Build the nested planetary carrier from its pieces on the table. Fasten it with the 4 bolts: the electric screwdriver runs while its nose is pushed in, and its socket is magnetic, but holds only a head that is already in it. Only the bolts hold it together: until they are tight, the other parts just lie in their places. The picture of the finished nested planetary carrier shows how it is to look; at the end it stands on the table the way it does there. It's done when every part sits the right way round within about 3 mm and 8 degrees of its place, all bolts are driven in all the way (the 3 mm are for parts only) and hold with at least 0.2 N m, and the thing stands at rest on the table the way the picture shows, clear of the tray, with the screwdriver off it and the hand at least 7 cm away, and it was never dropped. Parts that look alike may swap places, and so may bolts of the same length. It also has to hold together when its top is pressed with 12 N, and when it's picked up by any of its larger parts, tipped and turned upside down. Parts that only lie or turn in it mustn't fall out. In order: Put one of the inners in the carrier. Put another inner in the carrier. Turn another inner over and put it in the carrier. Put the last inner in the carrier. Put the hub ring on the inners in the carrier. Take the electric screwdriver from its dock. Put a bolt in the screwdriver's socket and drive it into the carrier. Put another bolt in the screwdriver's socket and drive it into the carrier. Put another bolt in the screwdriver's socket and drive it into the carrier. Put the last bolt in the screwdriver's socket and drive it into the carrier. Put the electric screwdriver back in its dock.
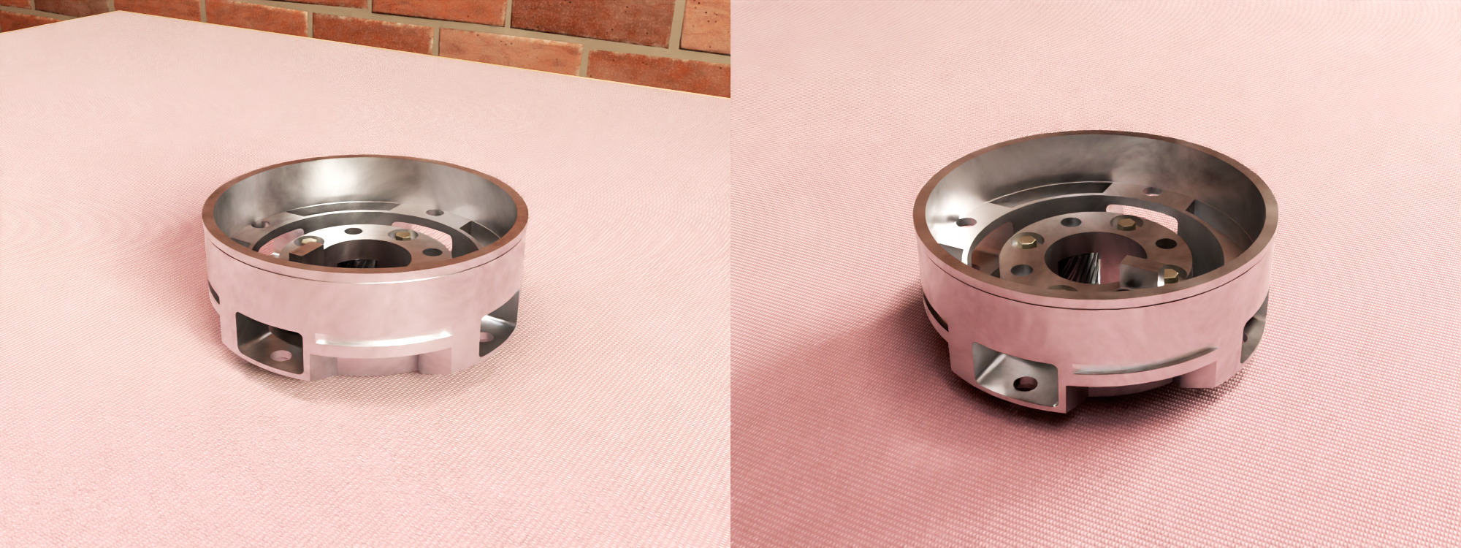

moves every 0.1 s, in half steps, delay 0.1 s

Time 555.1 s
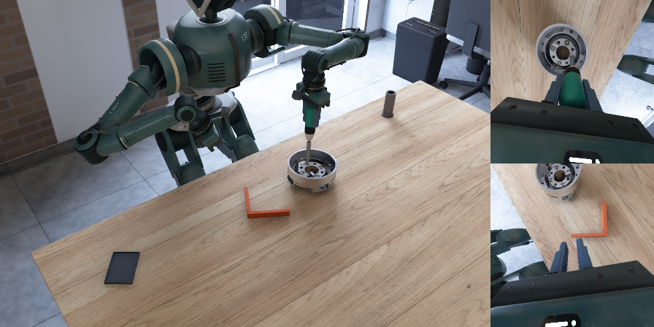C538 R486743569553583516527501404018e386724557 L553731602500600499444501583035e591691662

L550464550
L563472562
L572482572e516496599
L575486575
L575488575
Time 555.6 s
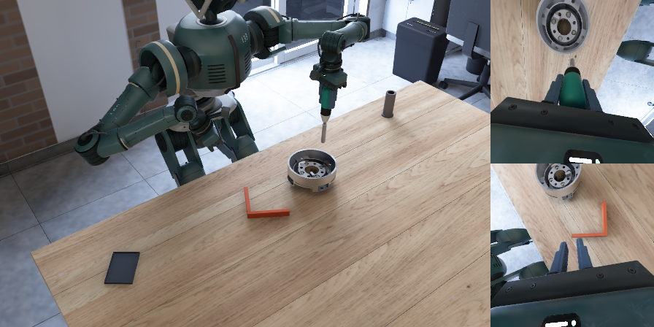C538 R486744570553583516527501404018e387726556 L569725618500600499444500583035e595690685

L575490575
L575490575
L575490575
L571490576500500498500
L571490578
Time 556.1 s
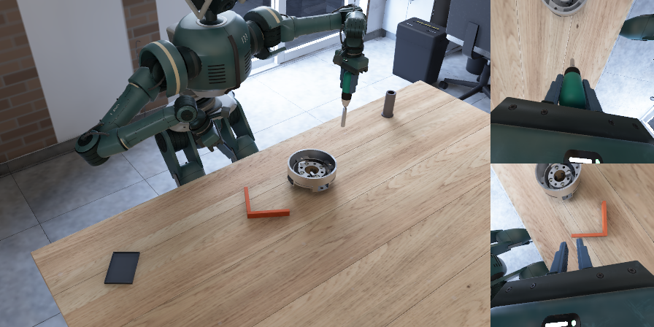C538 R486744570553583516527501404018e387726556 L587723636500600499445500583035e593691704

L573490576
L574490573
L574492573
L575490575
L572492574
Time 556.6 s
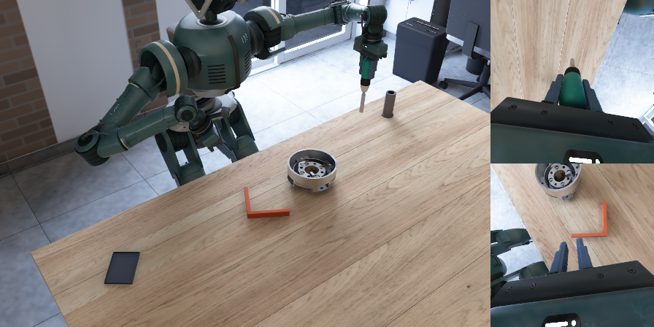C538 R486744570553583516527501404018e387726556 L608721659500600499445501583035e585693725

L572494574
L574496573
L574496573
L572500572
L569502570
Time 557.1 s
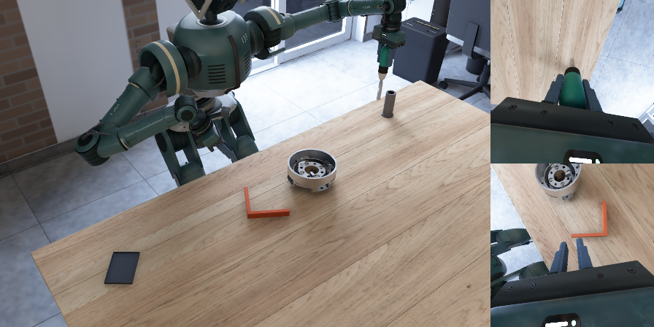C538 R486744570553583516527501404018e387726556 L627720678500600499445501583035e581693732

L563502562
L553502552
L537500537
L522498524
L510498510
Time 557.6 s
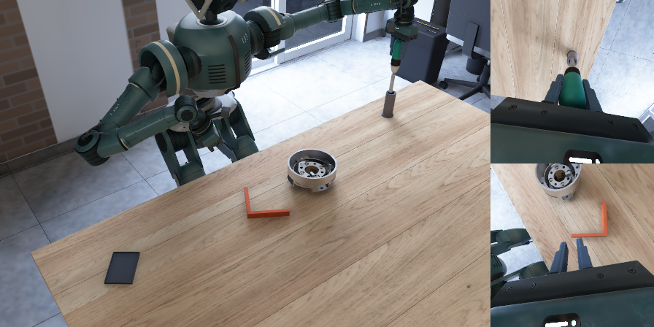C538 R486744570553583516527501404018e387726556 L639721691500600499445501583035e581693732

hold
hold
hold
L500498502498500500500
hold
hold
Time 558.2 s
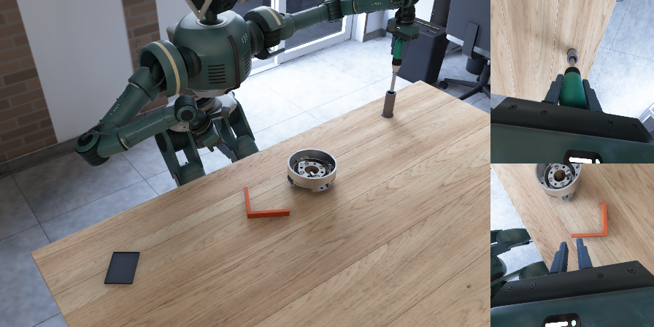C538 R486744570553583516527501404018e387726556 L640721691500600499445501583035e581693732

hold
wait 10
L498502500
L498510500
L498528498
L498546498
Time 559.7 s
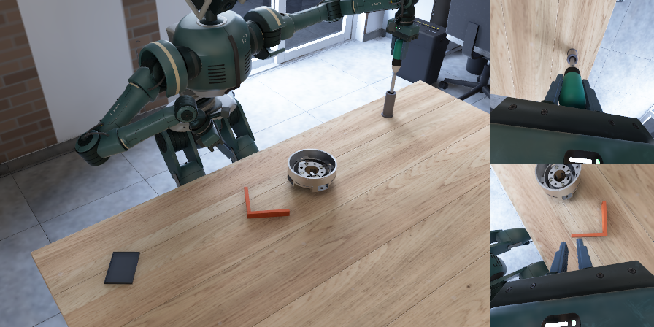C538 R486744570553583516527501404018e387726556 L640723692500600498445501583035e580693733

L497560497502500500500
L500566498
L500564498
L500558500
L500546500
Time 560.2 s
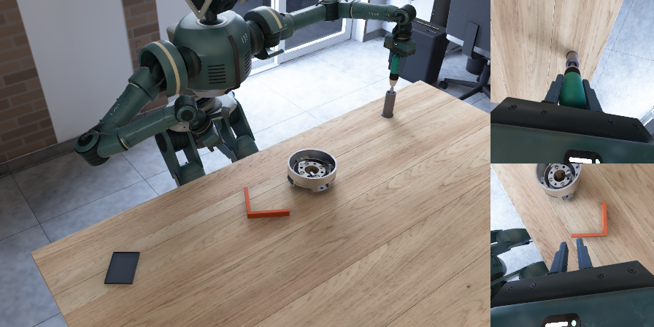C538 R486744570553583516527501404018e387726556 L640738691500600499445501583035e578694735

L498534500
L498520500
L498510500
L500504498
hold
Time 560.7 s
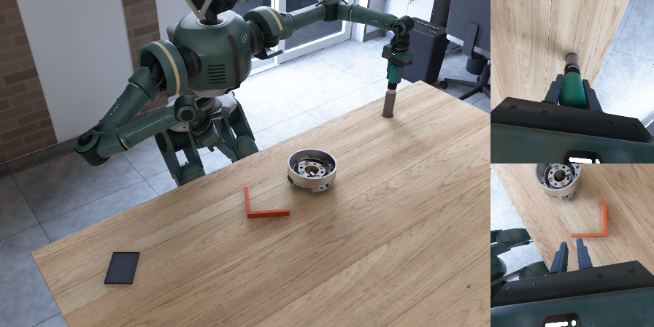C538 R486744570553583516527501404018e387726556 L640747691501600499445501583035e578694736

hold
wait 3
L500500498498500500520
hold
hold
hold
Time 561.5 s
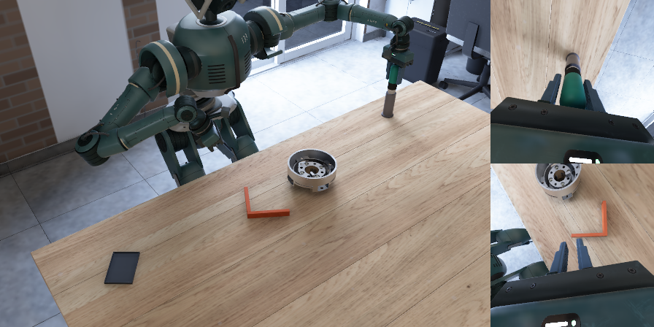C538 R486744570553583516527501404018e387726556 L640747691501600499445501583051e578694736

hold
hold
L500494500
L500480500
L498458500
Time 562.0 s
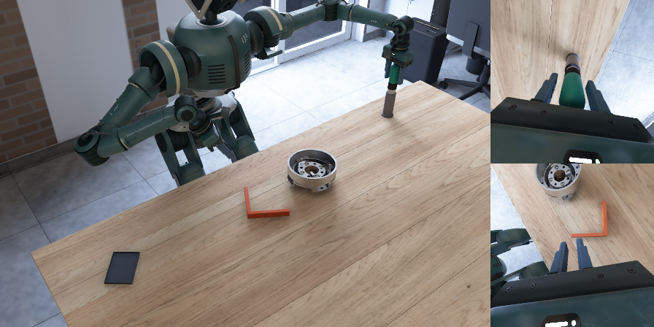C538 R486744570553583516527501404018e387726556 L640746691500600499444501583055e578694736

L498434500
L498420500
L500416500
L500428500
L500448498
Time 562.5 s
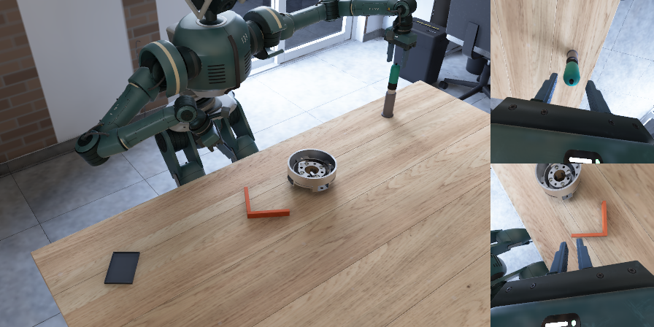C538 R486744570553583516527501404018e387726556 L639727691501600498444502583055e579693735

L502470500
L502488500
hold
hold
hold
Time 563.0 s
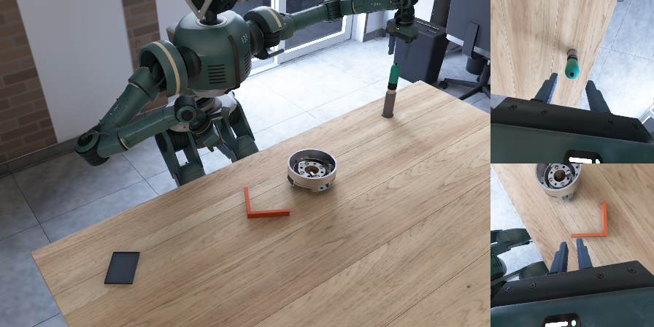C538 R486744570553583516527501404018e387726556 L639722691500600499444501583055e580693733

hold
hold
hold
hold
hold
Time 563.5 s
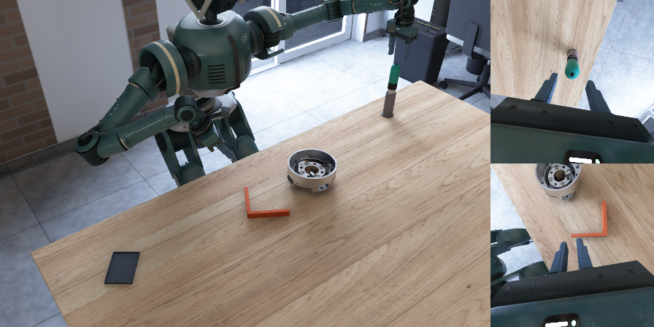C538 R486744570553583516527501404018e387726556 L639722691500600499444501583055e580693733

done
